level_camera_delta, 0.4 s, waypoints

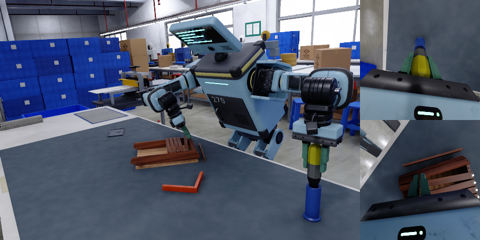R 10 431 1257, 44 90 1, 1 1 -100, 5. L 347 344 674, 0 100 0, -67 0 74, 33. Base. Camera 513, -2 27 96, 100 8 0

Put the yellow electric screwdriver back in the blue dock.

R500500500500500500503 L500500500500500500525 B500500500
